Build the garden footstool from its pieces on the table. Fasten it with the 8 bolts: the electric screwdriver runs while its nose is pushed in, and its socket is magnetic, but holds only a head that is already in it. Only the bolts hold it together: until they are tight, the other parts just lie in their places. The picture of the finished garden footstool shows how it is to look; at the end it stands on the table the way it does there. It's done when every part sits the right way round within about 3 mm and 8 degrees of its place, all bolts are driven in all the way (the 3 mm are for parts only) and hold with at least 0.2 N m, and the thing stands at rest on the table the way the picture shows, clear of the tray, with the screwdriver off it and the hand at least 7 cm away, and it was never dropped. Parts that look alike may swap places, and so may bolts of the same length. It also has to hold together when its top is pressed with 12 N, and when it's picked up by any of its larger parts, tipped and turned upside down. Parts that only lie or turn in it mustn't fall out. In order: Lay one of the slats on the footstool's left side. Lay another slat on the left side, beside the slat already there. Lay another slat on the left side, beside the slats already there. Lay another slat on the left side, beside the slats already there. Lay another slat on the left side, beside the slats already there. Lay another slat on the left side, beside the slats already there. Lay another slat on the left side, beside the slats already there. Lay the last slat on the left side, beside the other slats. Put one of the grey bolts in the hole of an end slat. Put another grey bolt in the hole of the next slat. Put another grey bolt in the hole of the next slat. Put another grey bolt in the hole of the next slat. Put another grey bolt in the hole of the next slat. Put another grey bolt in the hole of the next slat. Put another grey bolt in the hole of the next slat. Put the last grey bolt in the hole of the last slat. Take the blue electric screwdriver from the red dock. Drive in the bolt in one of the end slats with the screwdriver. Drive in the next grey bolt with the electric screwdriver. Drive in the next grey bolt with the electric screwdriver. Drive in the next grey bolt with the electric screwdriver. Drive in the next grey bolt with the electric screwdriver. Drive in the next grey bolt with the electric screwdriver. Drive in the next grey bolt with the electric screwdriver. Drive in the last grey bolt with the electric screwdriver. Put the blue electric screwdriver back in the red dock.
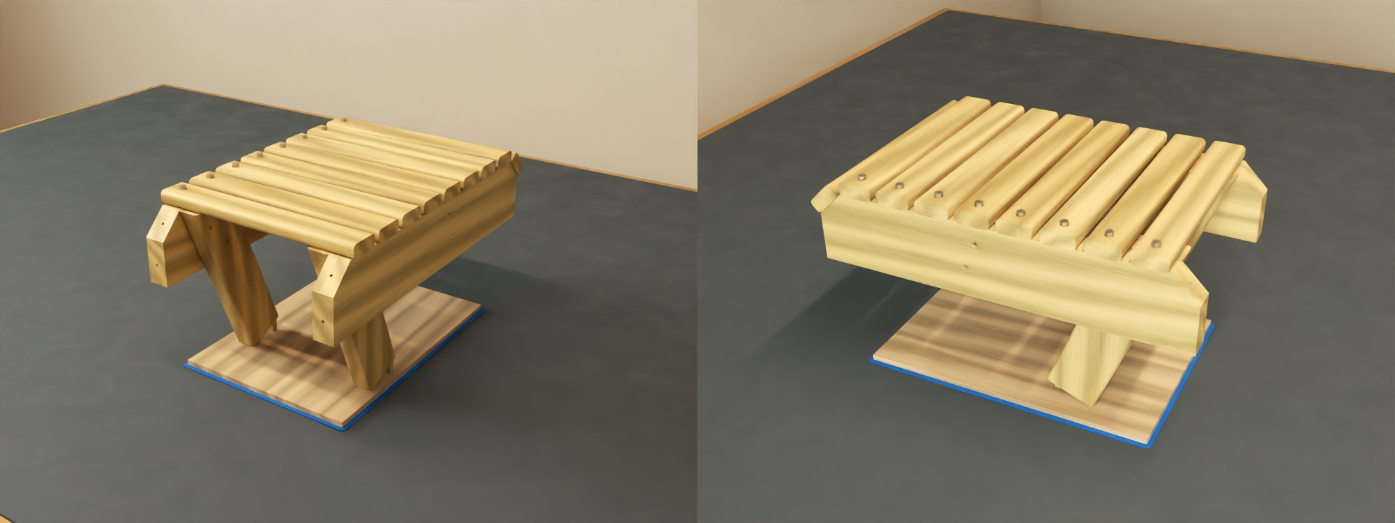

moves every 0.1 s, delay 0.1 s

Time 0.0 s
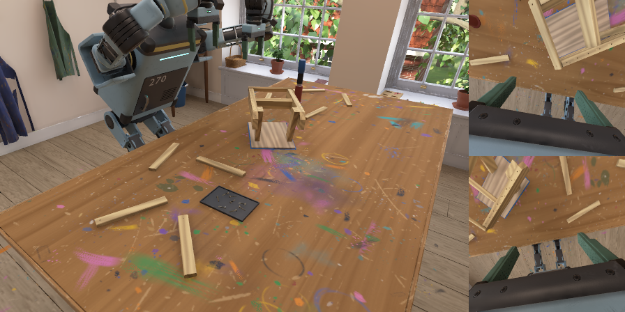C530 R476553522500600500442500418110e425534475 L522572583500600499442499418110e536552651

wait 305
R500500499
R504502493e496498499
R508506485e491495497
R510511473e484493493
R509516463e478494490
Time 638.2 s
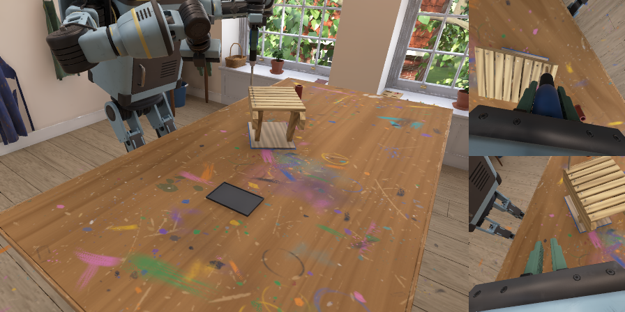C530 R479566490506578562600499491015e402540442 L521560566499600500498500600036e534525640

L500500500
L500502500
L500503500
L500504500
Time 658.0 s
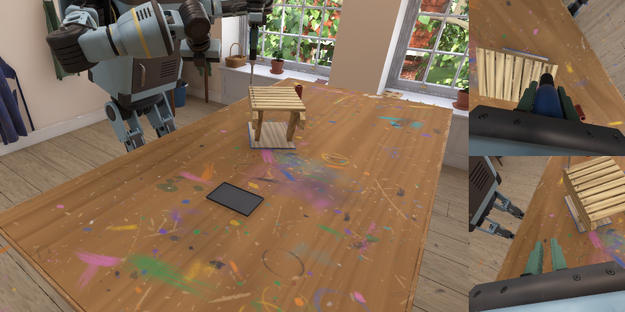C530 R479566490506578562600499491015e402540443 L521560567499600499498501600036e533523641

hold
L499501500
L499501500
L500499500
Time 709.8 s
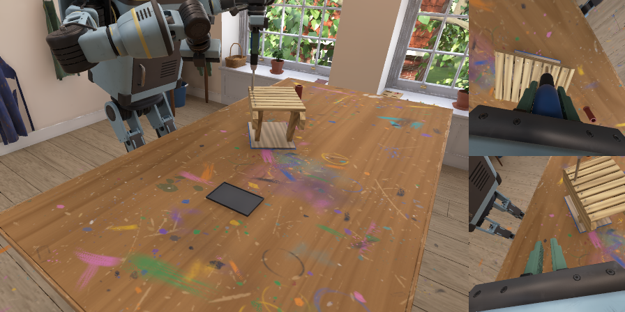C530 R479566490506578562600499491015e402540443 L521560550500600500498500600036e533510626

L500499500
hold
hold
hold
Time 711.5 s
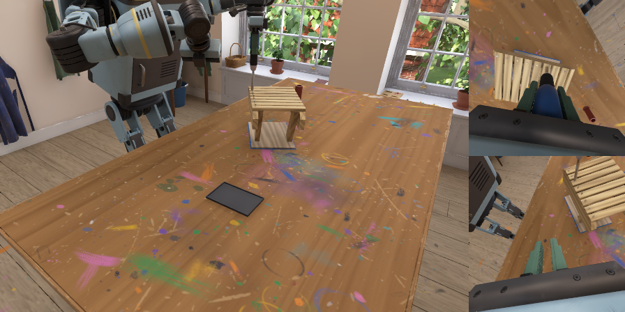C530 R479566490506578562600499491015e402540443 L521561550501600500498500600036e533511626

hold
hold
hold
hold
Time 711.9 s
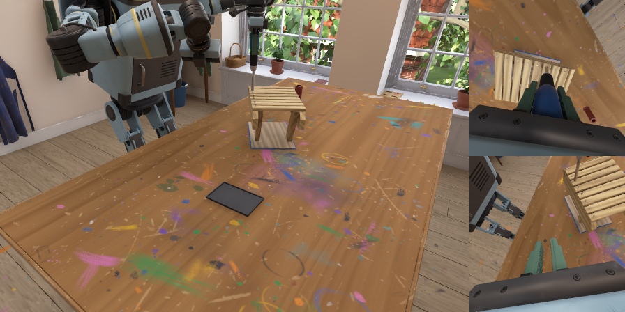C530 R479566490506578562600499491015e402540443 L521561550501600500498500600036e533511626

hold
hold
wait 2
L499503500
L499504500
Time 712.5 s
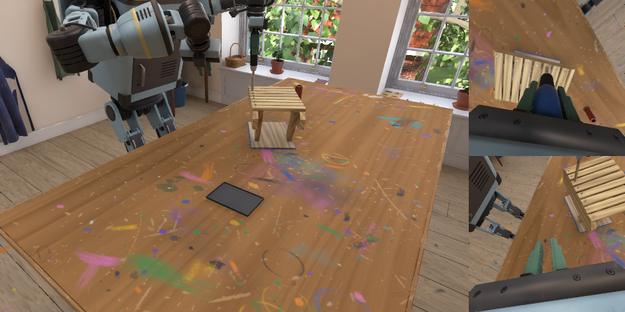C530 R479566490506578562600499491015e402540443 L521561550501600500498500600036e533511626

L500505500
hold
L500504500
L500505500
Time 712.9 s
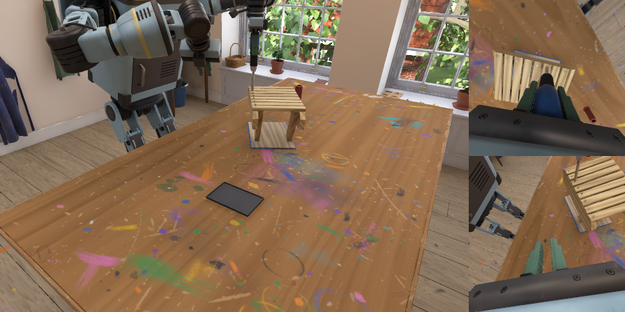C530 R479566490506578562600499491015e402540443 L521562550501600500498500600036e533511626

hold
hold
L500505500
hold
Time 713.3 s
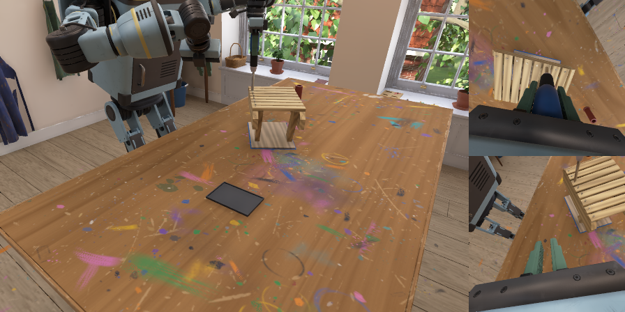C530 R479566490506578562600499491015e402540443 L521562550501600500498500600036e533511626

hold
L499505500
hold
L500505500
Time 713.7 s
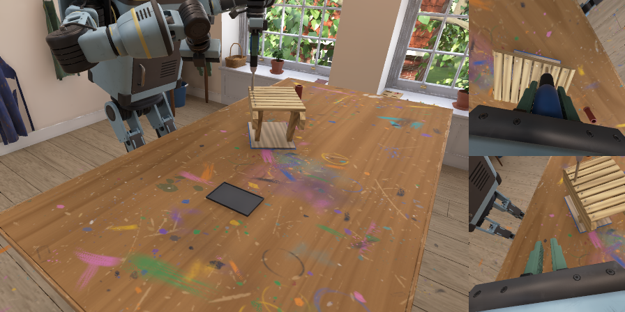C530 R479566490506578562600499491015e402540443 L521562550501600500498500600036e533511626

L500505500
hold
L500505500
hold
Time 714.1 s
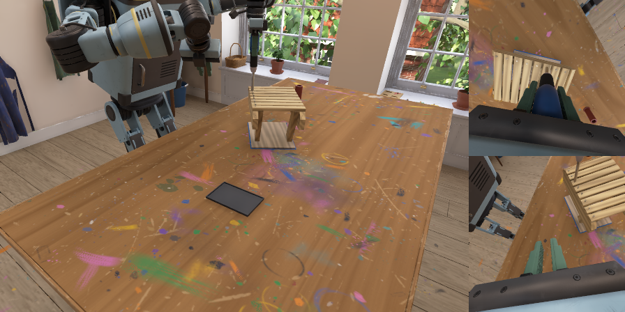C530 R479566490506578562600499491015e402540443 L521563550501600500498500600036e533512626

L500506500
hold
hold
L500505500
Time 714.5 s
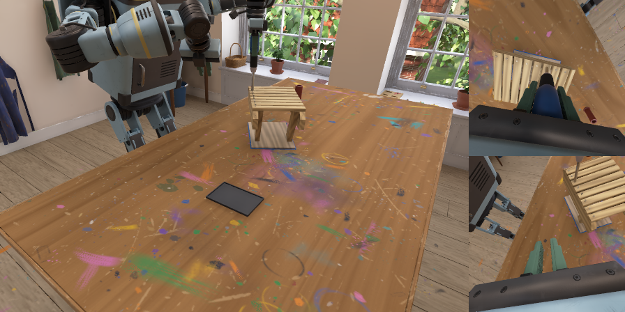C530 R479566490506578562600499491015e402540443 L521563550501600500498500600036e533512626

hold
hold
L500505500
hold
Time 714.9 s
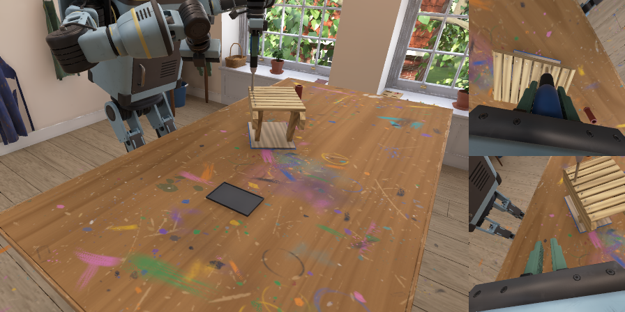C530 R479566490506578562600499491015e402540443 L521563550501600500498500600036e533512626

L500505500
hold
L499505500
hold
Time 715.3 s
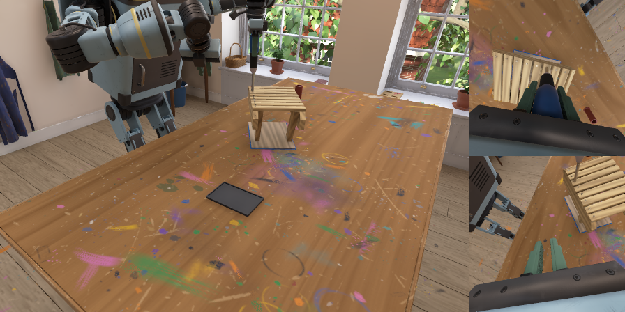C530 R479566490506578562600499491015e402540443 L521563550501600500498500600036e533512626

L500505500
hold
L500505500
hold
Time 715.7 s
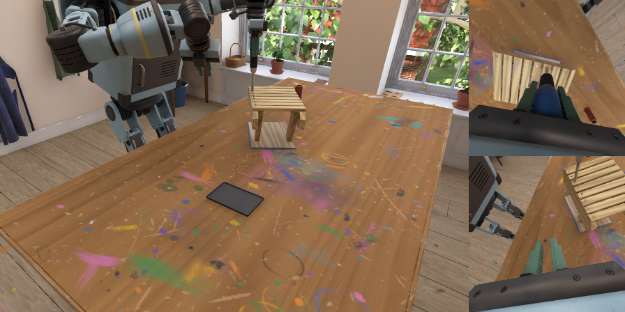C530 R479566490506578562600499491015e402540443 L521563550501600500498500600036e533512626

L500506500
hold
L500505500
hold
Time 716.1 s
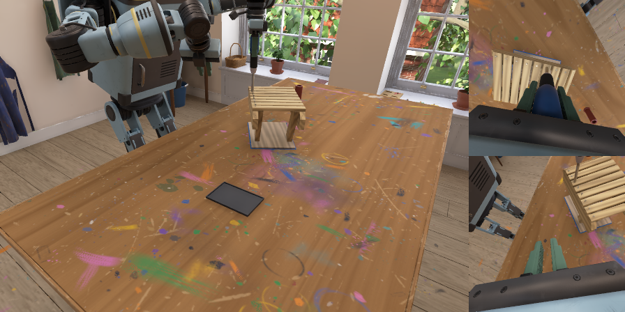C530 R479566490506578562600499491015e402540443 L521563550501600500498500600036e533512626

hold
L499505500
hold
L500505500
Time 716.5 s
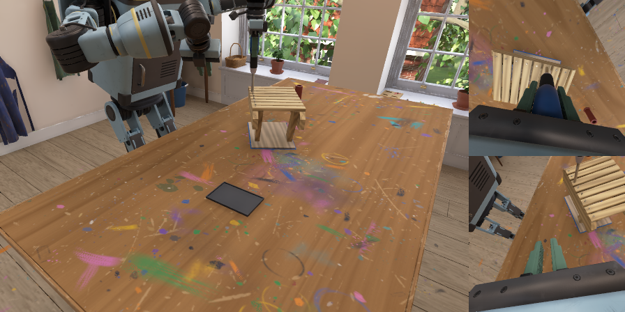C530 R479566490506578562600499491015e402540443 L521564550501600500498500600036e533512626

L500506500
L500505500
hold
hold
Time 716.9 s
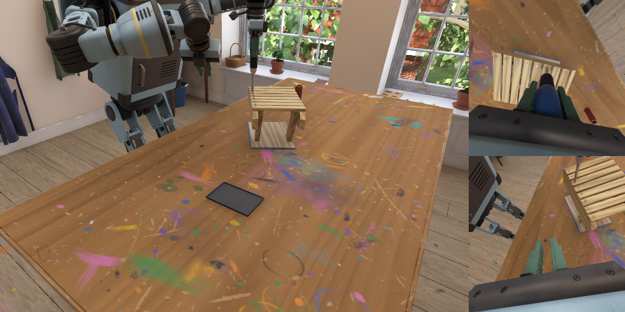C530 R479566490506578562600499491015e402540443 L521564550501600500498500600036e533512626

hold
hold
Le505608477
hold
hold
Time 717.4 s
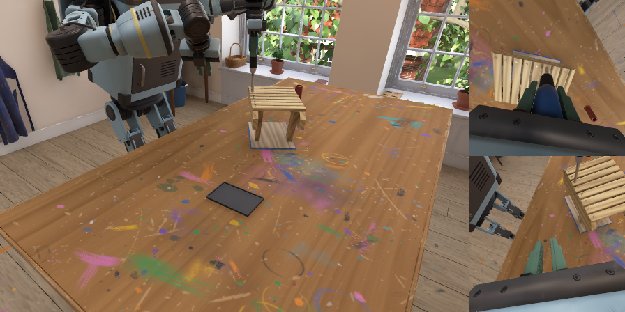C530 R479566490506578562600499491015e402540443 L520563549503600502501498600036e535526621

L505506503
hold
L500504500
hold
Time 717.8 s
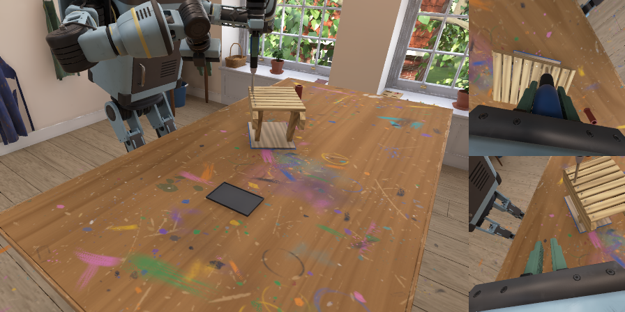C530 R479566490506578562600499491015e402540443 L521563550500600499498501600036e534539620

L500505500
hold
L501505500
hold
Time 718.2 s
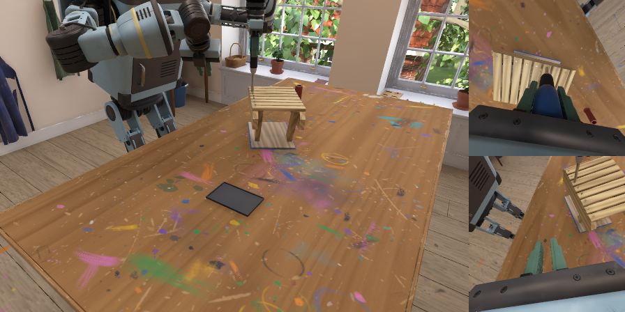C530 R479566490506578562600499491015e402540443 L521564550500600499498501600036e534539620

hold
L500506500
L500505500
hold
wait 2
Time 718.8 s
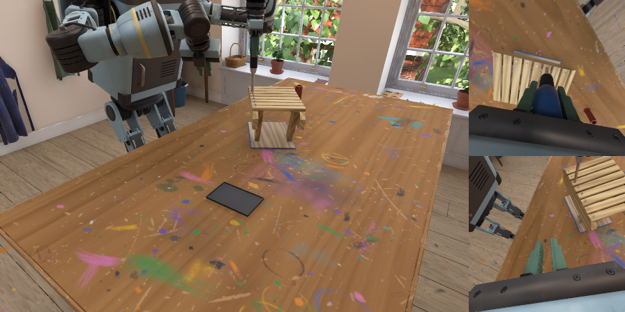C530 R479566490506578562600499491015e402540443 L521564550500600500498500600036e534539620

hold
hold
hold
hold
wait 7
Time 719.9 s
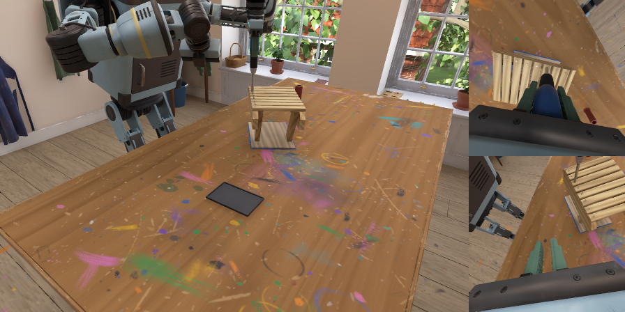C530 R479566490506578562600499491015e402540443 L521564550500600500498500600036e534539620

hold
hold
hold
hold
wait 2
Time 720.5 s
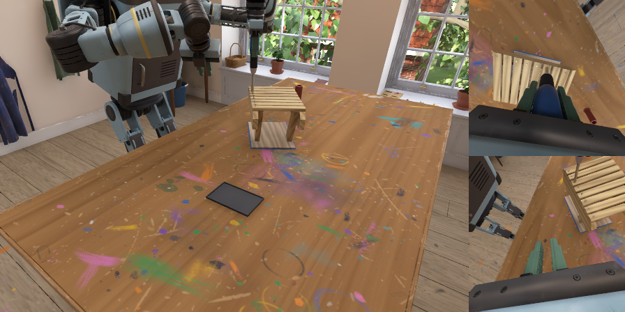C530 R479566490506578562600499491015e402540443 L521564550500600500498500600036e534539620

hold
hold
hold
hold
hold
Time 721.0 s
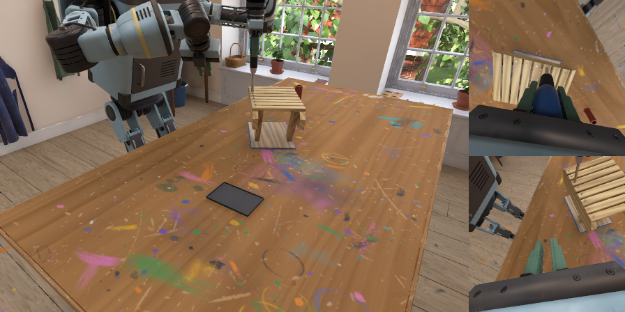C530 R479566490506578562600499491015e402540443 L521564550500600500498500600036e534539620

hold
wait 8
L501503500
L501498499e501495502
L501492499
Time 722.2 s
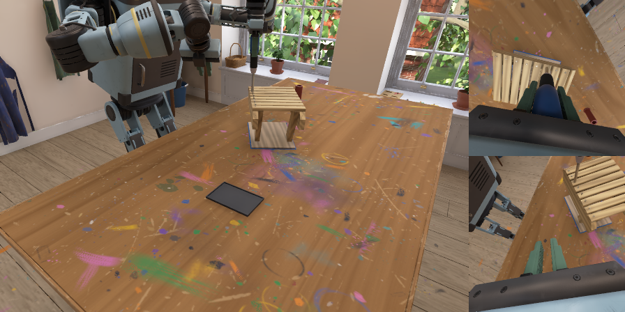C530 R479566490506578562600499491015e402540443 L521563550500600500498500600036e535537620

L500490500e501487502
L500487499499500500500
L500491497e501487500
L500496494
